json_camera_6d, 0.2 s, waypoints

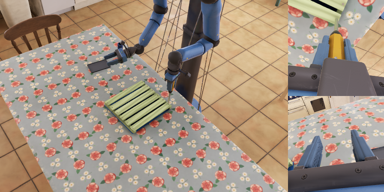R -241 -233 1896, -92 37 -13, -36 -69 62, 58. L 161 -54 1707, -2 68 73, 60 -58 55, 29. Base. Camera 1414, 2 -68 -74
{"right": {"position": [-0.241, -0.233, 1.896], "rotation": [-0.139, -0.623, -0.770, -0.365, -0.691, 0.625], "gripper": 0.058}, "left": {"position": [0.161, -0.054, 1.707], "rotation": [-0.800, -0.454, 0.393, 0.600, -0.578, 0.553], "gripper": 0.029}, "base": [0.000, 0.000, 0.000]}

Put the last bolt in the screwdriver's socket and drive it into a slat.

{"right": {"position": [-0.241, -0.233, 1.896], "rotation": [-0.137, -0.622, -0.771, -0.368, -0.691, 0.622], "gripper": 0.058}, "left": {"position": [0.160, -0.052, 1.710], "rotation": [-0.806, -0.447, 0.388, 0.592, -0.588, 0.552], "gripper": 0.000}, "base": [0.000, 0.000, 0.001]}
